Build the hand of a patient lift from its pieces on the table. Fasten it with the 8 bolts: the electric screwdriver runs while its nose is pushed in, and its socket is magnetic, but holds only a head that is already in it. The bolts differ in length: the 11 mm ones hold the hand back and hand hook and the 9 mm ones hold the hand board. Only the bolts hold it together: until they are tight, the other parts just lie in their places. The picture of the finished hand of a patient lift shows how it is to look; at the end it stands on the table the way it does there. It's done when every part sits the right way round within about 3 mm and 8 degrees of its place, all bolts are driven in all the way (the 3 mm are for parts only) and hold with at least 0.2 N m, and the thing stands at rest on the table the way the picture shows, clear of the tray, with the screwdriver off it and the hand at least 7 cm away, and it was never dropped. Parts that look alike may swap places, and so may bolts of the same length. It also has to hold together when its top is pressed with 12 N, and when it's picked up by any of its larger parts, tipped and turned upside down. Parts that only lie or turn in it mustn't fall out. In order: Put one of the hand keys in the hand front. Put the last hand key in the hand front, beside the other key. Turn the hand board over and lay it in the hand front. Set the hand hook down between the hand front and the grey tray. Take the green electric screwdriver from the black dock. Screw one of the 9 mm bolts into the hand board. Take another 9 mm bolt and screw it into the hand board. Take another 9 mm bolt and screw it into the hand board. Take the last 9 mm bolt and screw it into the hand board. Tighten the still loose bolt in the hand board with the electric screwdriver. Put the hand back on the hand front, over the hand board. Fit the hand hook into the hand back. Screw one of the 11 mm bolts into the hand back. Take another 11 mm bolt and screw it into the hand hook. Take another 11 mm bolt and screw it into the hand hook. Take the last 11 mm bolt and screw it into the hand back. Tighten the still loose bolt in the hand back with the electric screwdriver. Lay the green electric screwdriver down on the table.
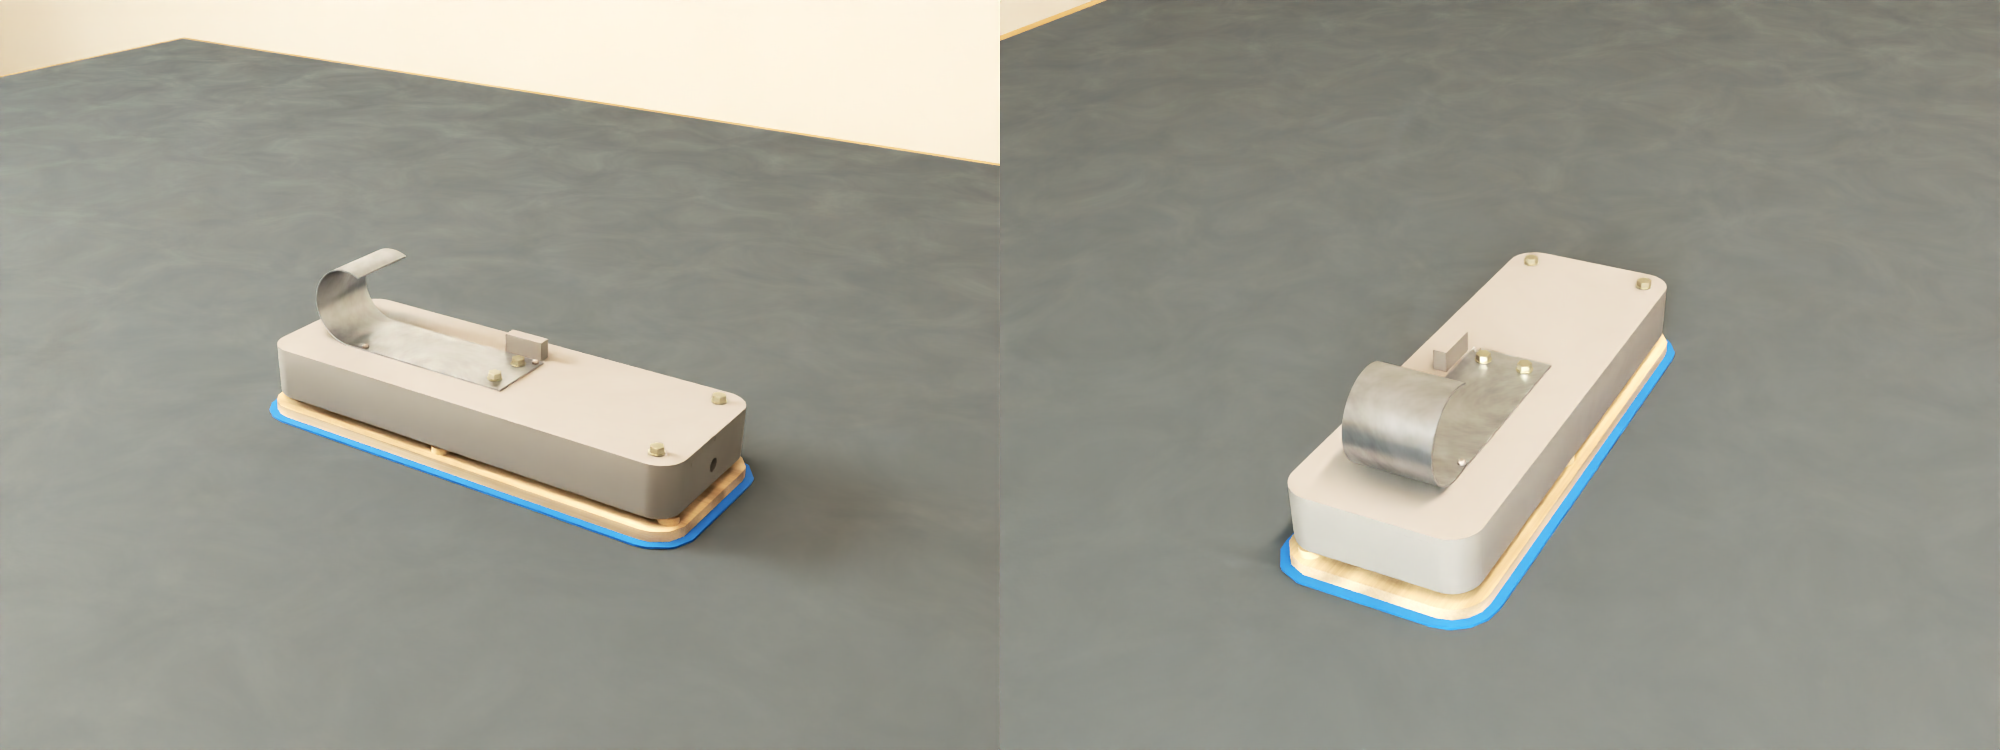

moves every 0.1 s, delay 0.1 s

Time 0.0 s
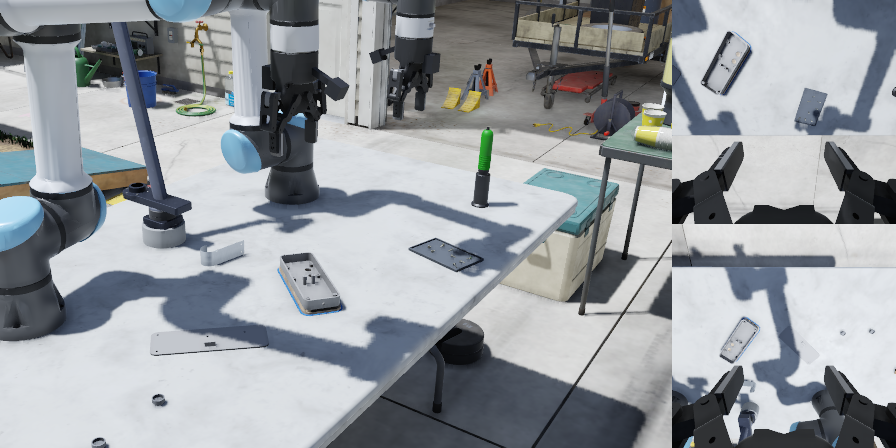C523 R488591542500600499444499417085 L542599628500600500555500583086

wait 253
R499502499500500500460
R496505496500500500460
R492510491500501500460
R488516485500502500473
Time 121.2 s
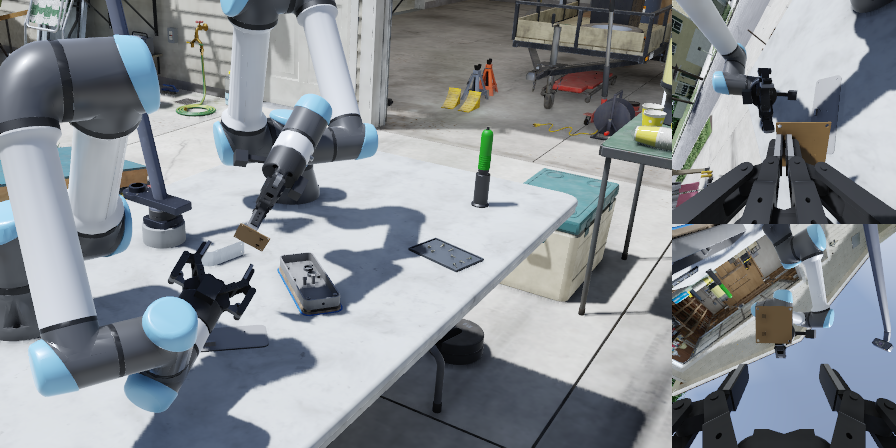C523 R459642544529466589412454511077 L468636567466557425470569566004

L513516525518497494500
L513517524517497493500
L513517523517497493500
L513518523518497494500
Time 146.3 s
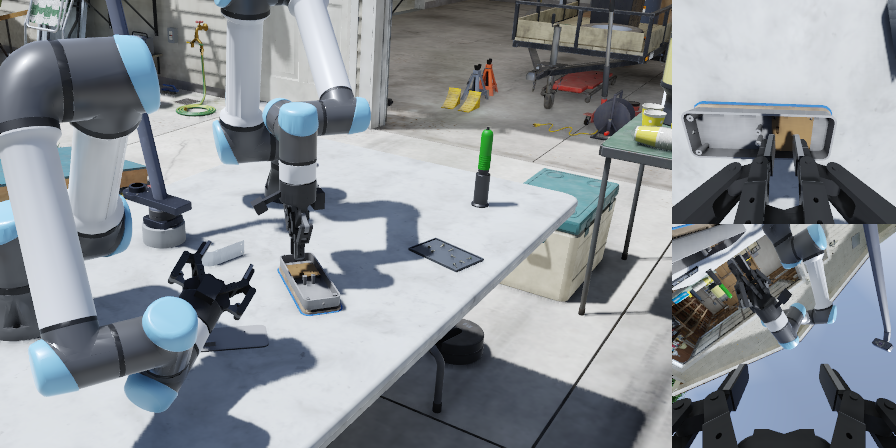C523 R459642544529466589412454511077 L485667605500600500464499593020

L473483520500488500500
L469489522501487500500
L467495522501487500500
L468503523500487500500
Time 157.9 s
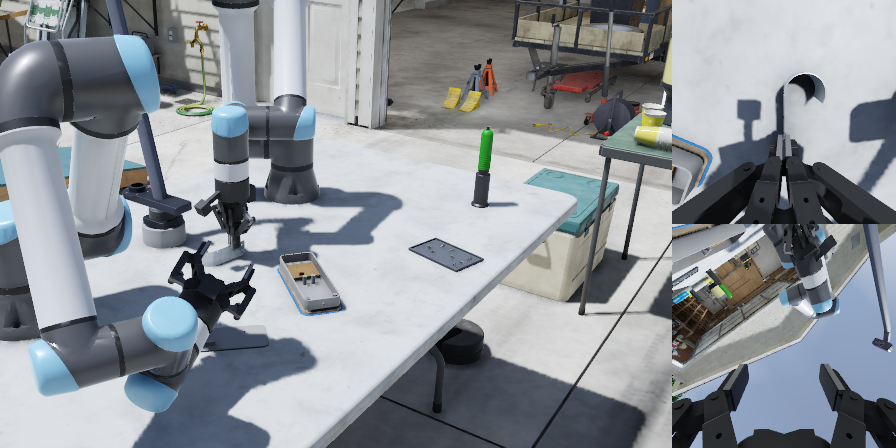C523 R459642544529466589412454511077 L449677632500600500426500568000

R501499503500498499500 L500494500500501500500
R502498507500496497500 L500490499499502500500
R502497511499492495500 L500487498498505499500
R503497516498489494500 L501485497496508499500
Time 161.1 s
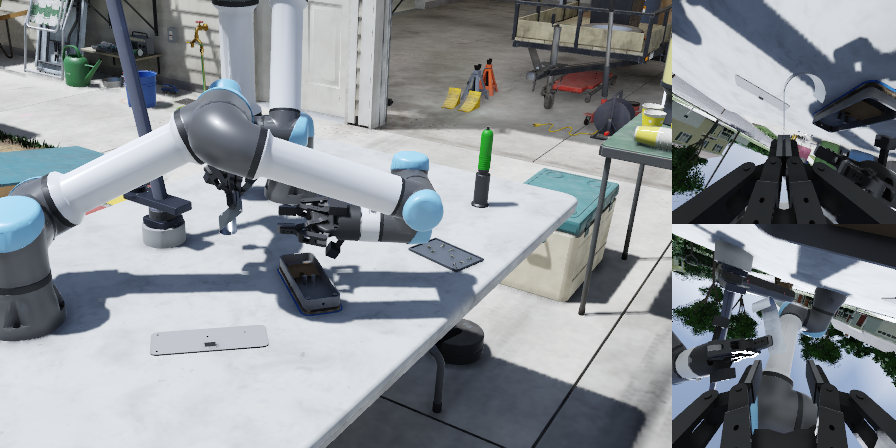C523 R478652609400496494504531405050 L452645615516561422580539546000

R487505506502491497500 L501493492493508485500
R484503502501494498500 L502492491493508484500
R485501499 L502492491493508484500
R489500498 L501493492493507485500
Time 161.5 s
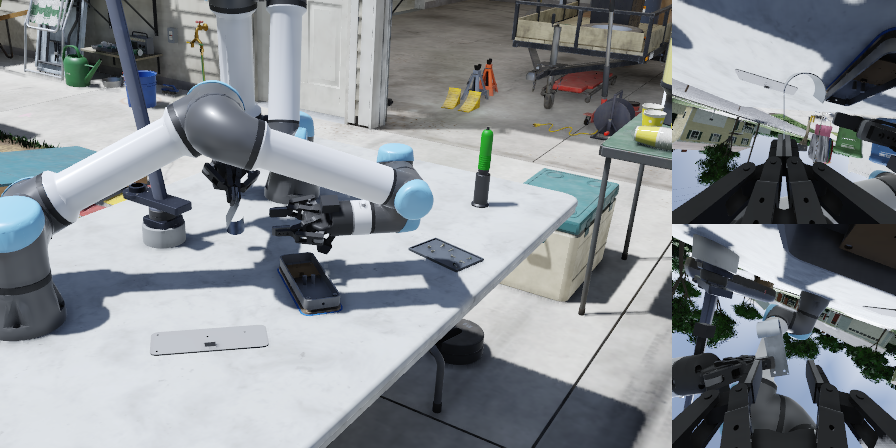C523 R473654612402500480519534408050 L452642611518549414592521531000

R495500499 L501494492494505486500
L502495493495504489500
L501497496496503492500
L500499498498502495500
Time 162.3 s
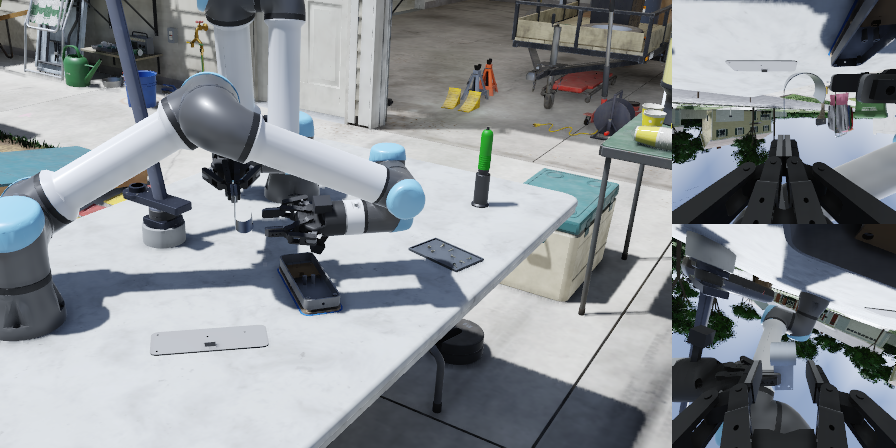C523 R470655611402501480519534408050 L453638607519535408598500520000

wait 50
R499500500
R498499500
R497499499501500500500
R494499499
R492499499501501499500
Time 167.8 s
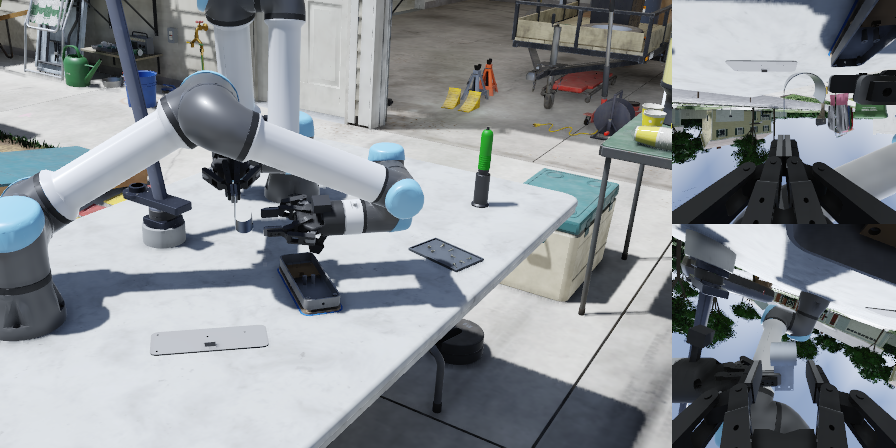C523 R469654611402501480519534408050 L453638607519535408598500520000

R490500499
R489500498
R490500498
R491500498
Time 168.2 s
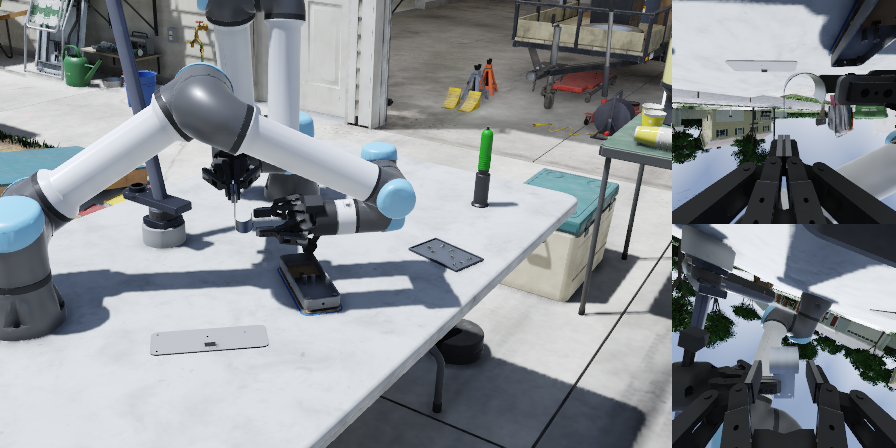C523 R465654611402501480519535408050 L453638607519535408598500520000

R491500498
R492499498
R494500499
R495500499
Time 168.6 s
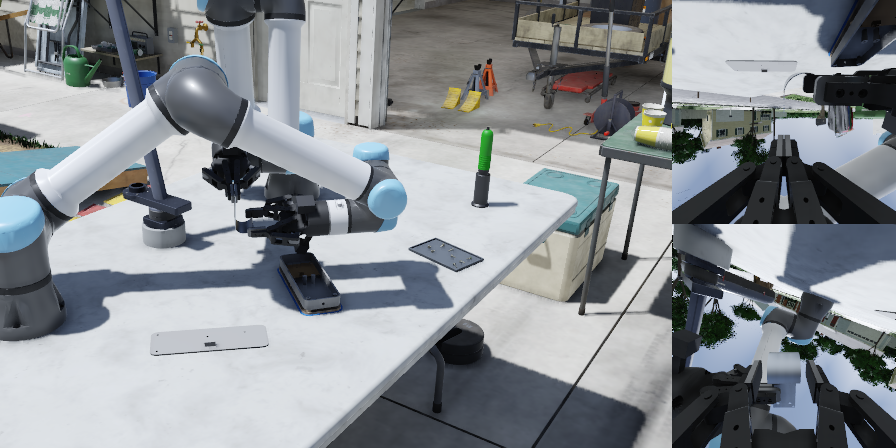C523 R461654610402501481519535408050 L453638607519535408598500520000

R496500499
hold
R499500500
R499500500
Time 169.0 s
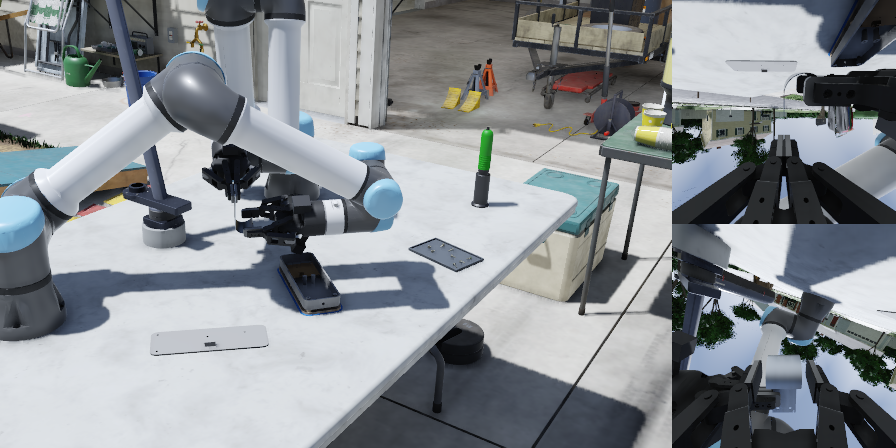C523 R459654609402502481519535408050 L453638607519535408598500520000

hold
hold
R500500500500500500460
R500500500500500500460
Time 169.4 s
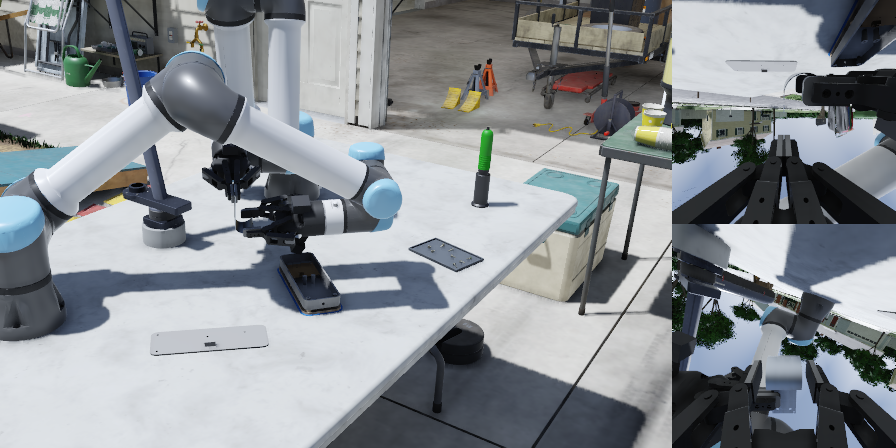C523 R459654609402502481519535408050 L453638607519535408598500520000

R500500500500500500460
R500500500500500500490
R500500500500500500490
R500500500500500500490
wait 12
L501500500500500500514
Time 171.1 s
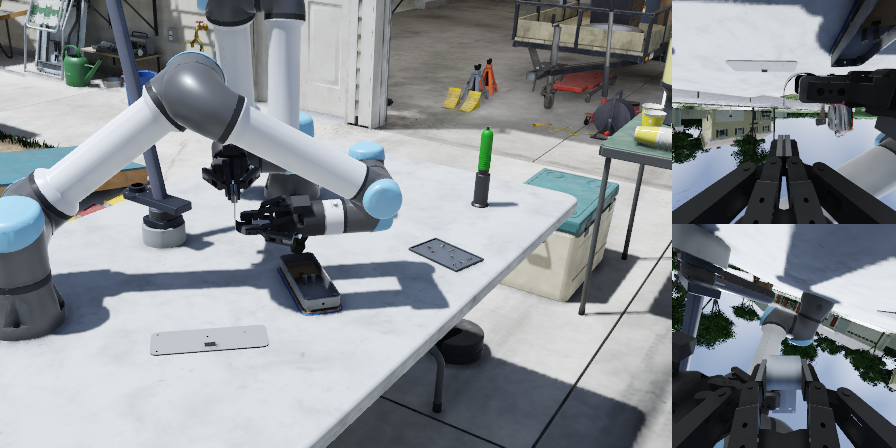C523 R459654609402502481519535408034 L453638607519535408598500520000

hold
L500500500
hold
hold
L499499503
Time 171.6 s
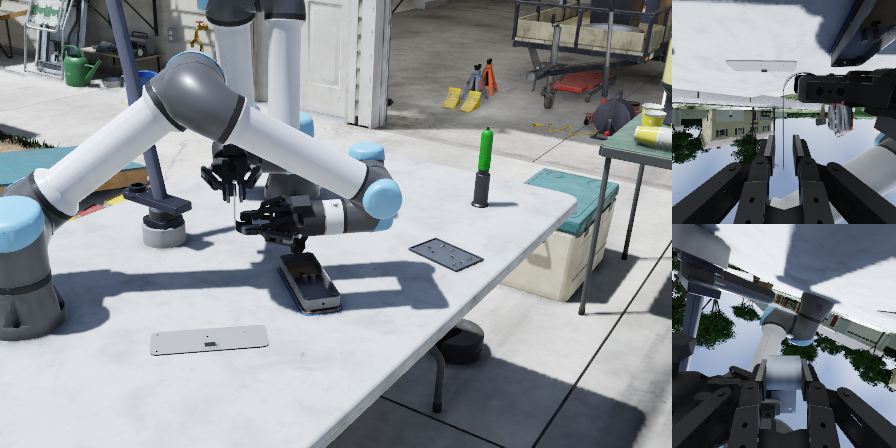C523 R459654609402502481519535408034 L453638607519535408598500520020

L499498507
L498496512
L497493518
L496491523
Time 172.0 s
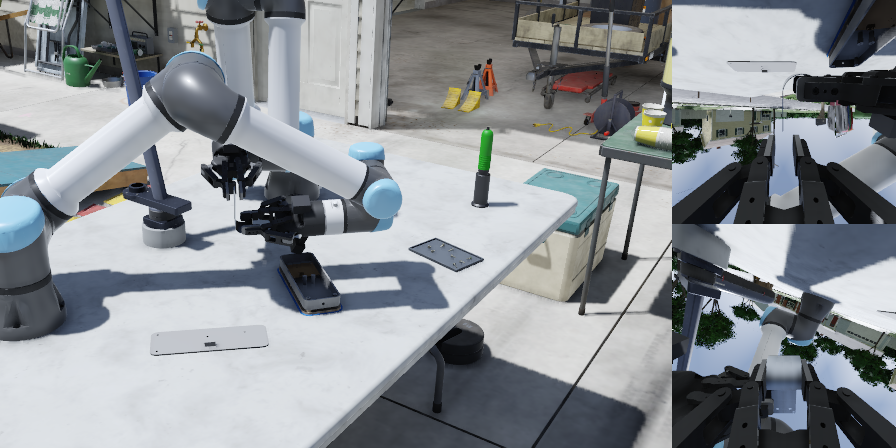C523 R459654609402502481519535408034 L453637610519535408598500520020

L495491523
L496494518
L498496512500500500500
L499497506
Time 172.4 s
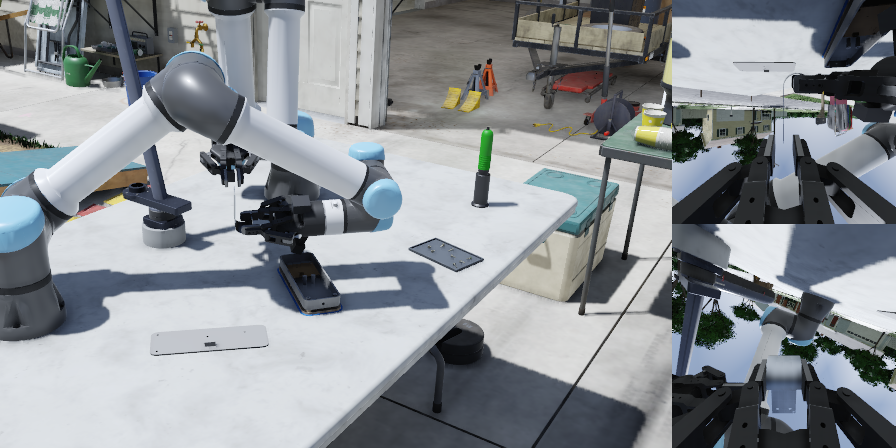C523 R459654609402502481519535408034 L451634619519535408598500520020

hold
hold
hold
hold
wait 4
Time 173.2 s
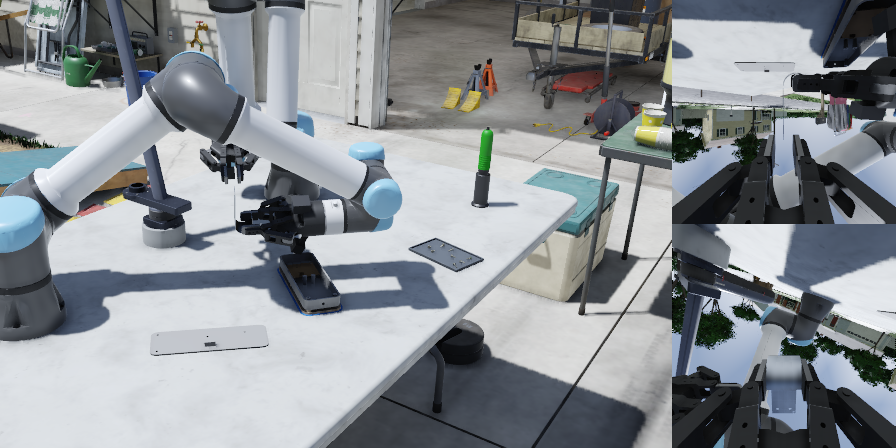C523 R459654609402502481519535408034 L450633621518535408598500520020

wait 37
R501500500501500499500 L502500502500499500500
R503501501503500498500 L505499504500496500500
R507501503505499496500 L509497508500493500500
R510502505508498493500 L514496513500489500500
R513502507511498491500 L519495517500486500500
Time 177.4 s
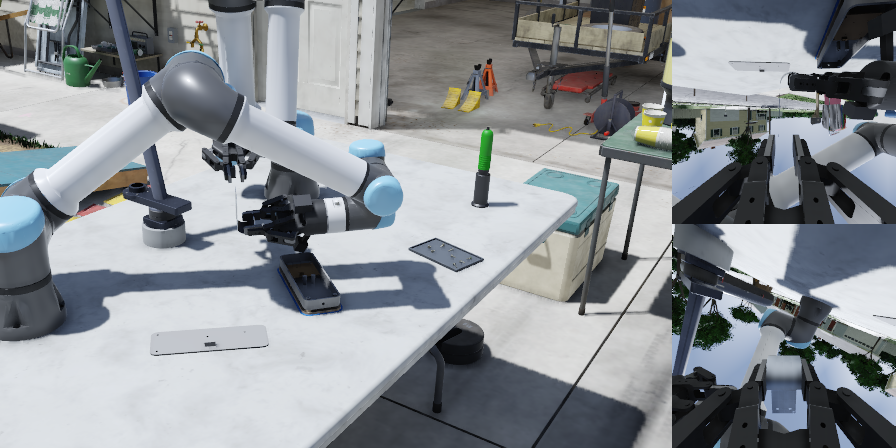C523 R461655610402507480521539411034 L453632624525535410596500527020

R516502508513498489500 L523494520500483499500
R517503508513497488500 L525494521500481499500
R518504508513497488500 L525495522500480500500
R518504508514496488500 L526497522501480500500
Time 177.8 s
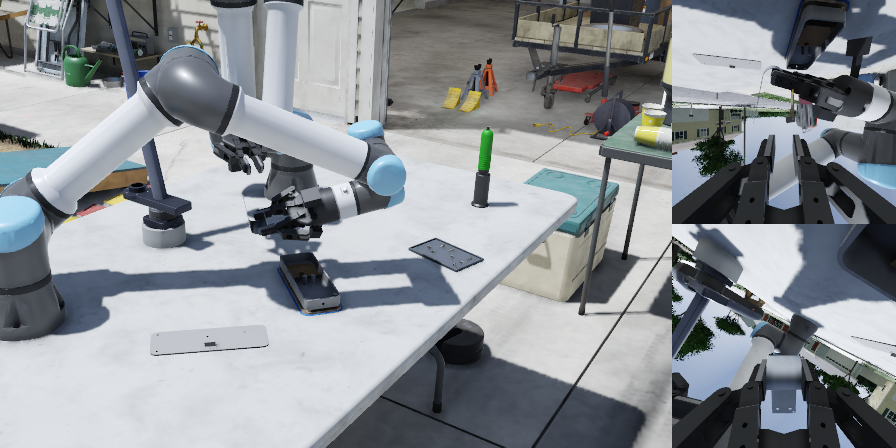C523 R467656613405524479531550419034 L462630631544534417588500547020

R517504508514496488500 L526498522501480500500
R517504508513495487500 L526499523500480500500
R517504508512494487500 L525499523500480500500
R517504508512494488500 L525500523501481500500
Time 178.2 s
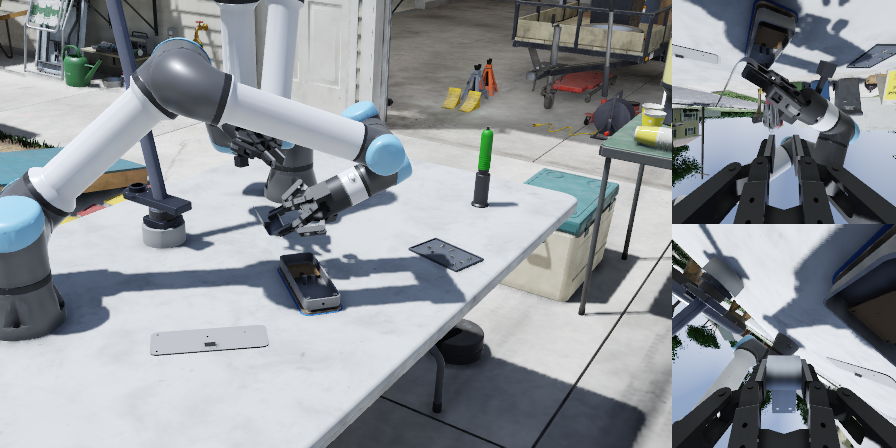C523 R475658617413544480545559433034 L473630641565534433572500570020

R518506508513493488500 L526499523501481500500
R517506508512493488500 L526499523501480500500
R517505508511492487500 L525500523500480500500
R517505508511492487500 L524501523500480500500
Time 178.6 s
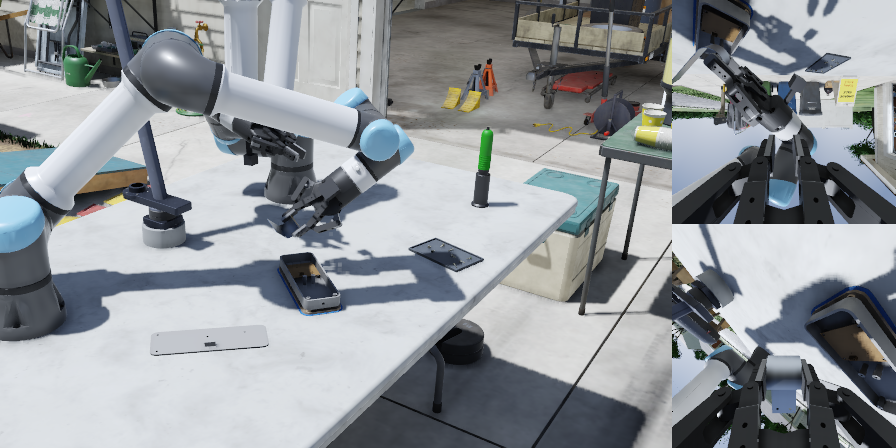C523 R483660621424562482562561450034 L484629651582534453550500587020

R518505508511491487500 L524501523501481500500
R518505508511491487500 L524500523501481500500
R518505507510491488500 L524499523500481500500
R517505507510490488500 L522499521500482501500
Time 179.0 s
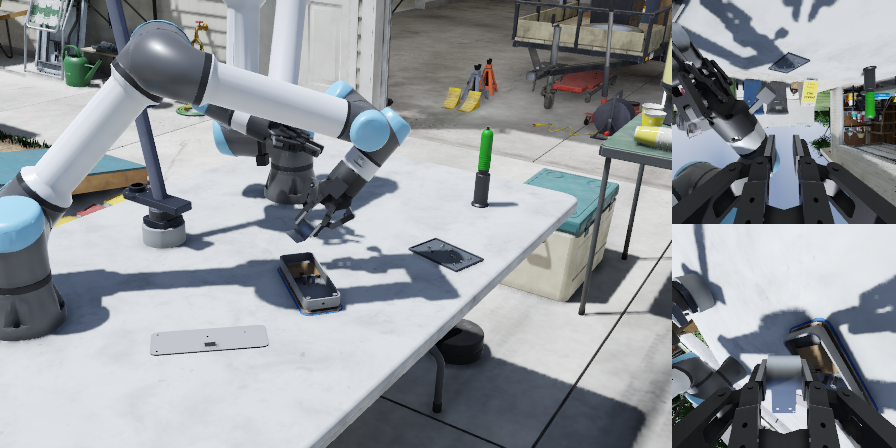C523 R492662625441579485580553472034 L495630662592533481520500598020

R517506508509490487500 L519499518501485501500
R517505508509490486500 L515499514501488501500
R517506508508489487500 L510500509500492501500
R517506508508489487500 L505500505
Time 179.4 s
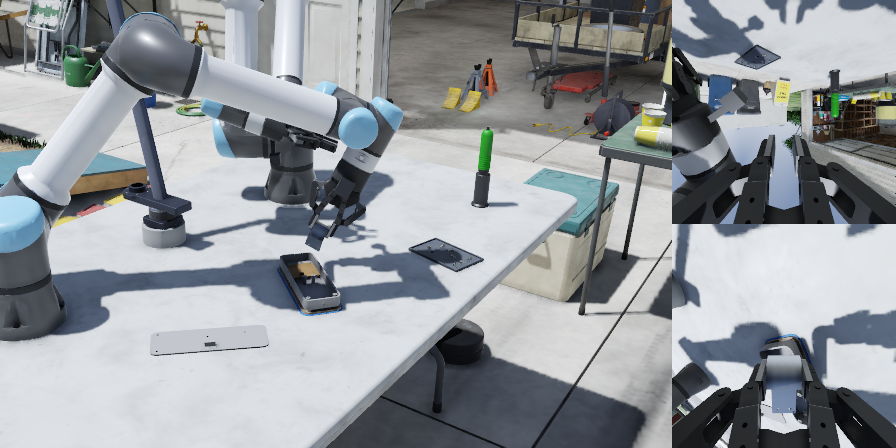C523 R498664628456589488590542489034 L502629669594534499502500600020

R517508508507489487500 L502499502500498500500
R517508508506488486500
R517508508506488486500
R516508507506489487500
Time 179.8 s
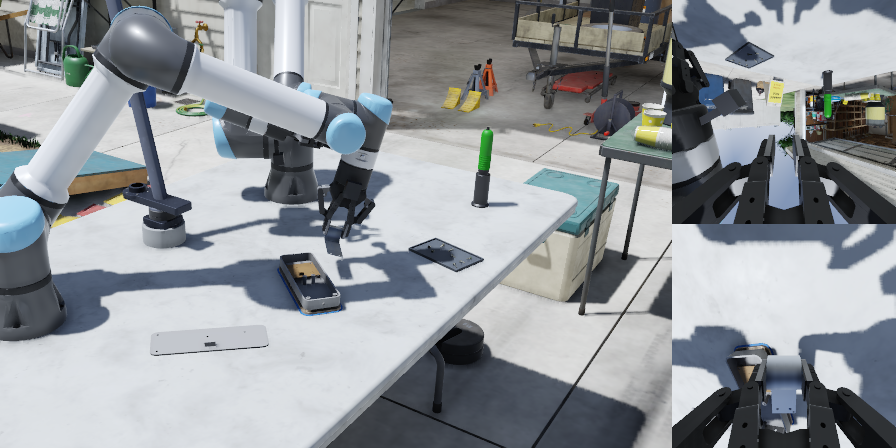C523 R506667631476597492596525509034 L504629670594534502498500600020

R515510507505489487500
R513512506504490488500
R510514505503492491500
R507515503503495494500
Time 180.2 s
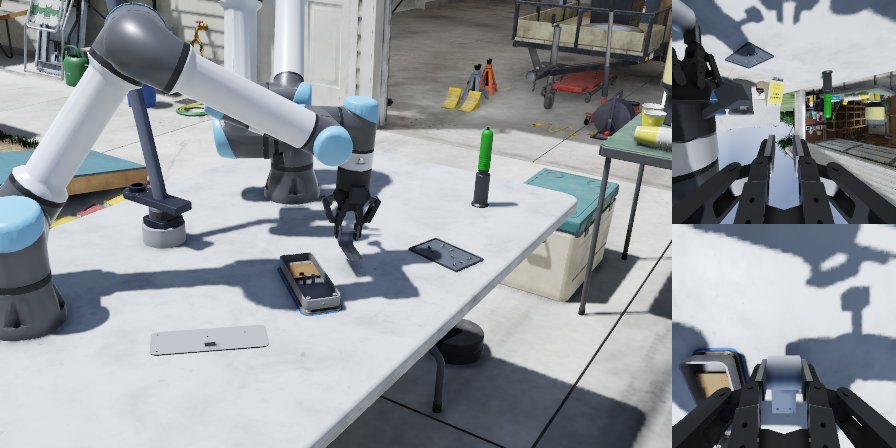C523 R513671635495600497596506527034 L504629670594534502497500600020

R504515502502498497500
R502513500
R500510500500500499500
R500506500
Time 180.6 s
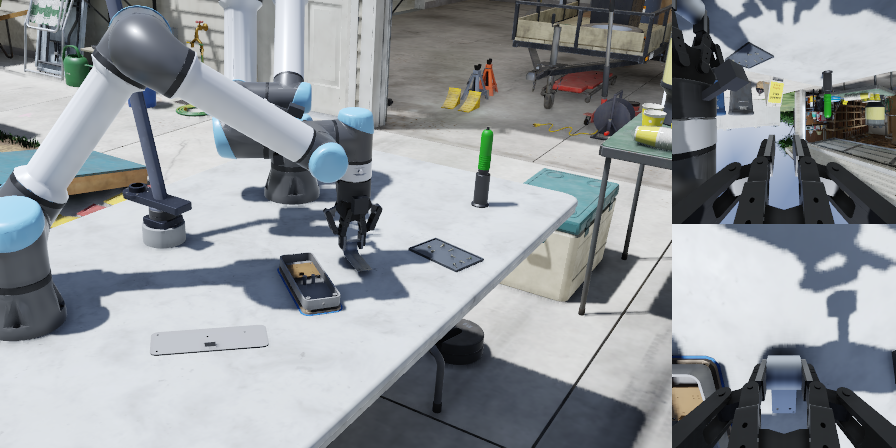C523 R515678636500600500595500531034 L504629670594534502497500600020

R500505500
R500504500
hold
R500502500
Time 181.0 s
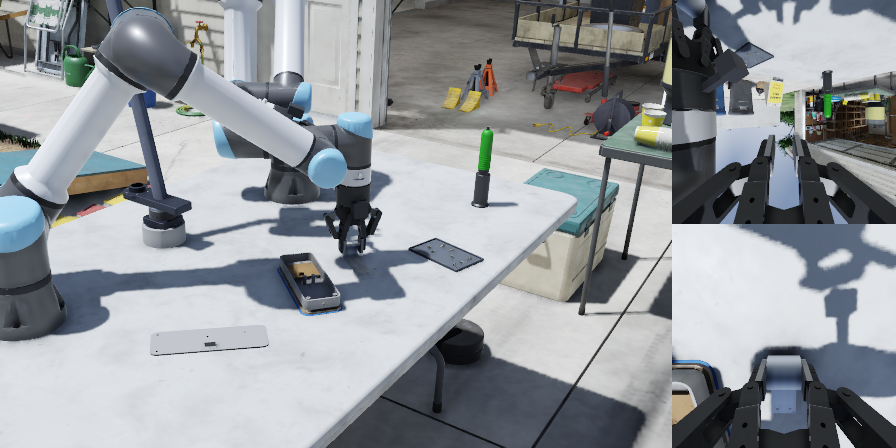C523 R515680636501600499595499531034 L504629670594534502497500600020

R500502500500500500516
hold
hold
hold
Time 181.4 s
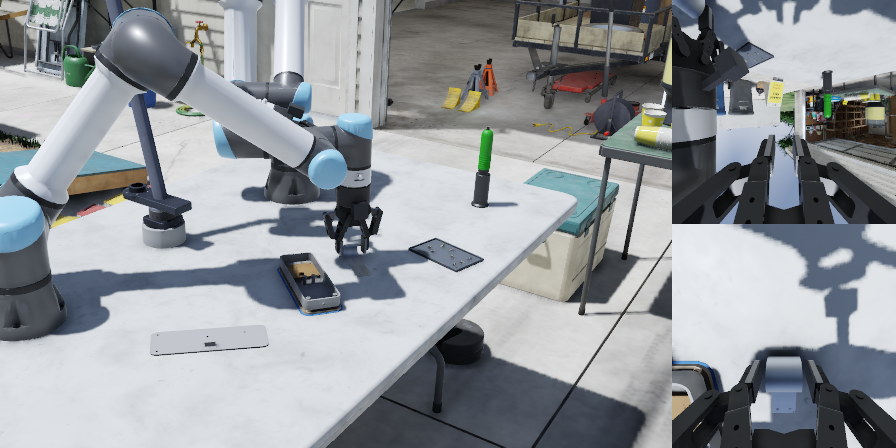C523 R515680636501600499595499531050 L504629670594534502497500600020

hold
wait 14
L500500500500500500540
L504498502500499501540
L509496504500498501540
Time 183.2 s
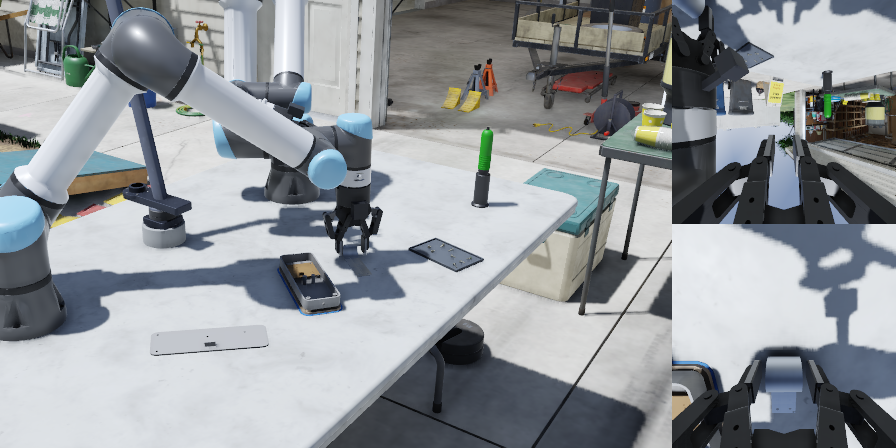C523 R515680636501600499595499531050 L504629670594534502497500600031

L516492508499497502511
L524489512499495503500
L532487516499493504500
L537487519499492504500
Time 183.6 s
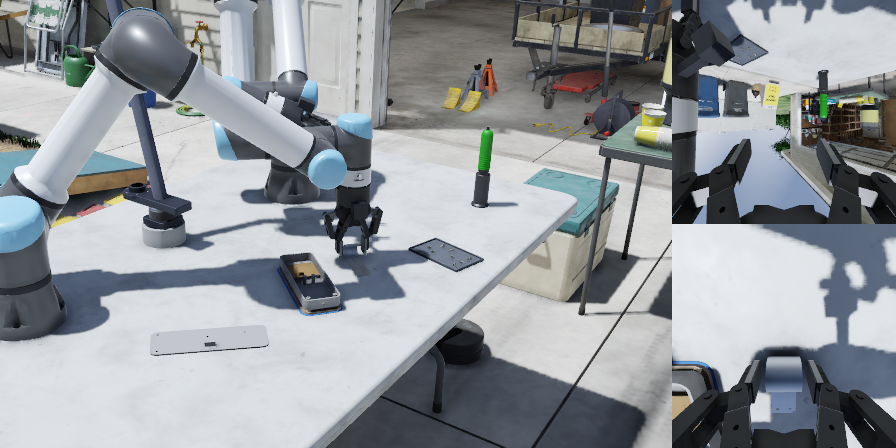C523 R515680636501600499595499531050 L510626674593537507493500600072

L540490520498492504500
L541494521498491504500
L542497521499491504500
L543500521499492504500
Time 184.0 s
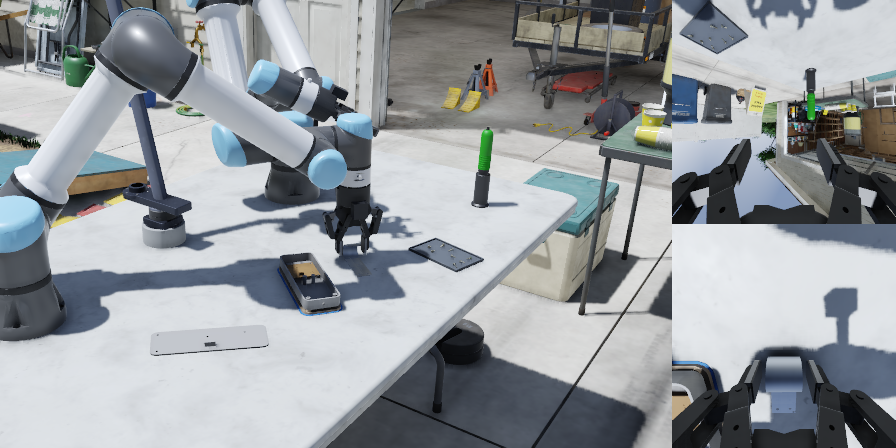C523 R515680636501600499595499531050 L528622683588544517480502598072

L543501521498492504500
L542500521498491504500
L542500520498491504500
L541500520498492504500
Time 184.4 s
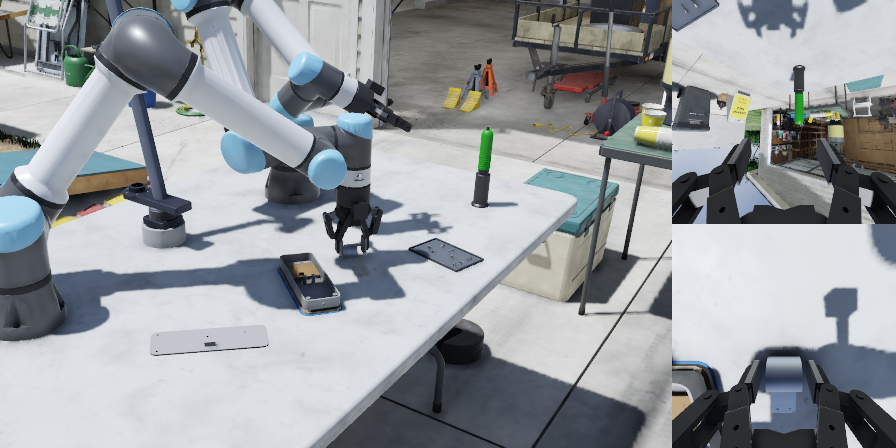C523 R515680636501600499595499531050 L547622692582551527467502594072

L542500521499492504500
L543500521499492504500
L543501521498492504500
L542503521498491505500
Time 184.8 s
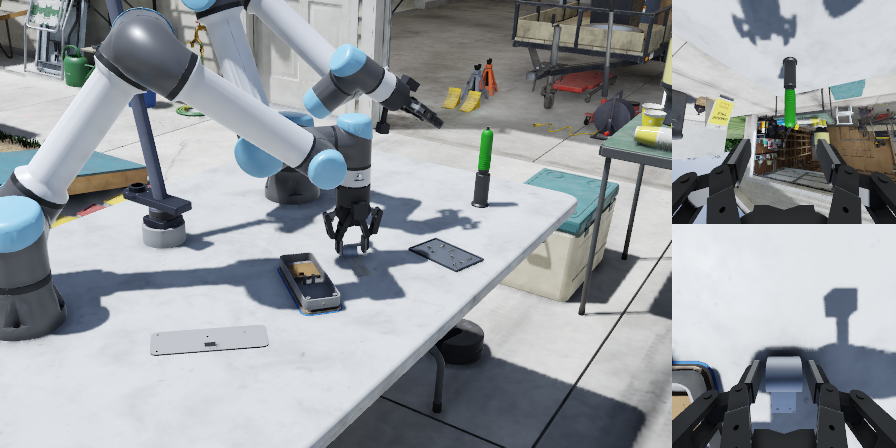C523 R515680636501600499595499531050 L565622701574557536455502589072

L542506521499492505500
L540509520499493503500
L535511518499494502500
L528512515499495502500
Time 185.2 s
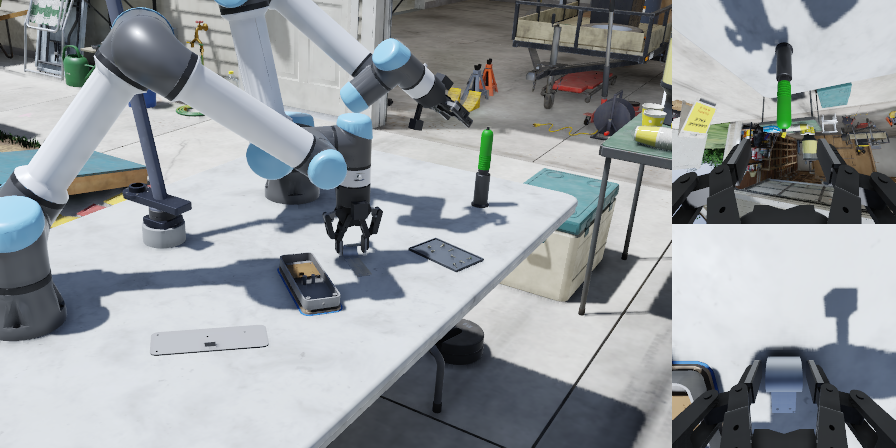C523 R515680636501600499595499531050 L583624711565563543445500583072

L520510511
L512508507500499500500
L506505503
hold
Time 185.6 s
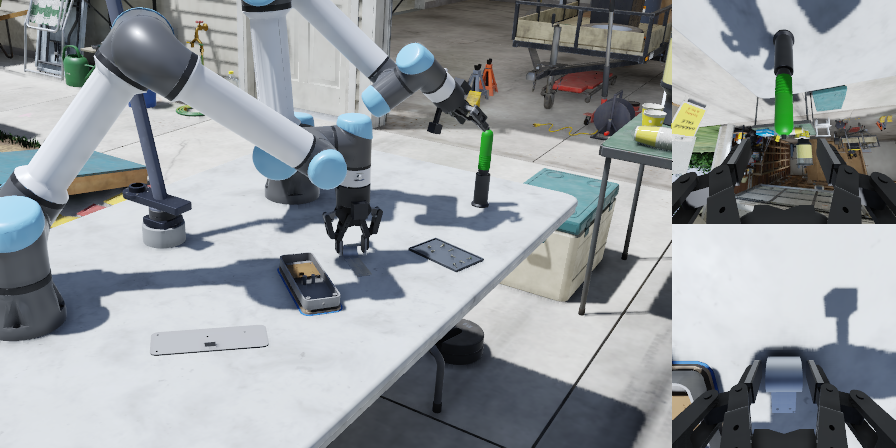C523 R515680636501600499595499531050 L592628716561565545441500580072

hold
hold
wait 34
L500501501
L502503502
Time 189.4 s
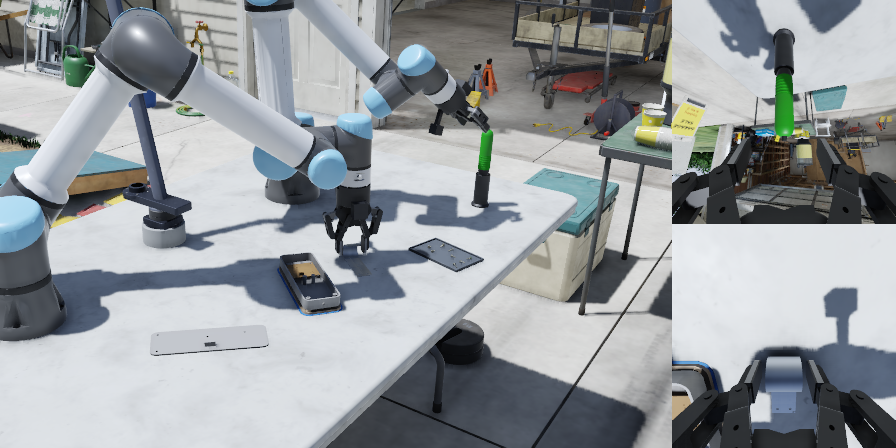C523 R515680636501600499595499531050 L593628716561564546441500580072

L504505503
L507508504
L510510506500500500478
L513514509
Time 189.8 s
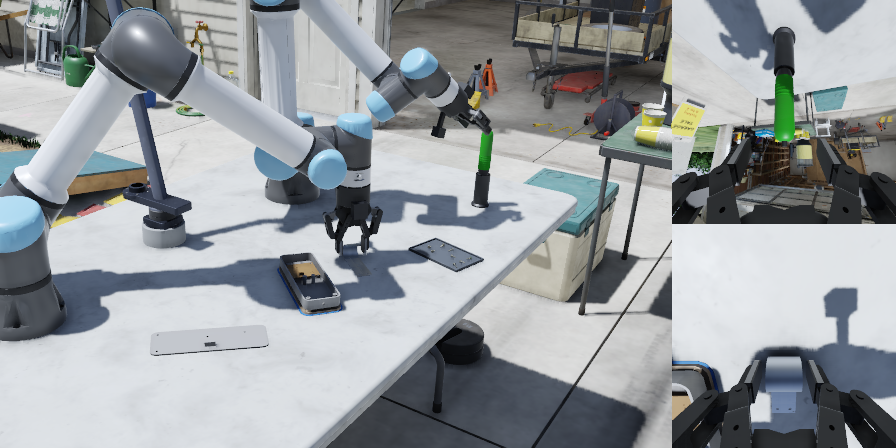C523 R515680636501600499595499531050 L595631718561565545441500580072

L514515510
L513515509
L511512508
L508509506
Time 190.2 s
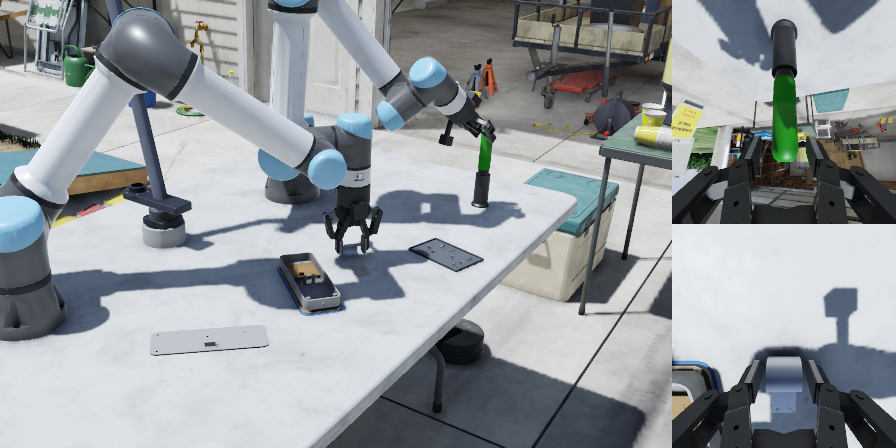C523 R515680636501600499595499531050 L601638722561565546440500580050

L506506504
L504503503
hold
L501500500
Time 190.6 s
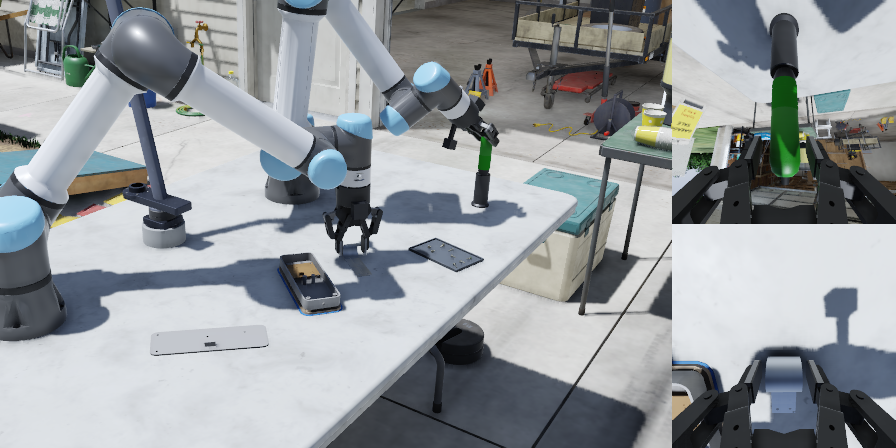C523 R515680636501600499595499531050 L603640723561565546441500580050

L501501500500500500460
L500501500500500500460
L500500500500500500460
L500500500500500500490
